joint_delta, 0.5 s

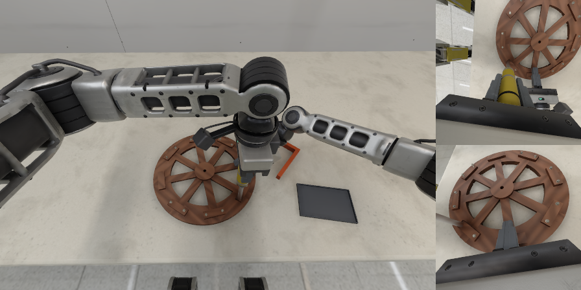R joints 51 34 -77 76 105 -58 -80, 434 -64 26, -15 66 -73, 97 23 1, 0. L joints 74 5 -85 103 76 -97 9, 323 -58 173, 0 0 -100, 100 4 0, 30. Torso joints 435. Base. Head 0 53. Camera 112 0 540, 60 0 -80, 0 -100 0

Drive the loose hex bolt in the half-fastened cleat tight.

R496494494489493502498501 L497501496497496504492490 T499 B500500500 E500500
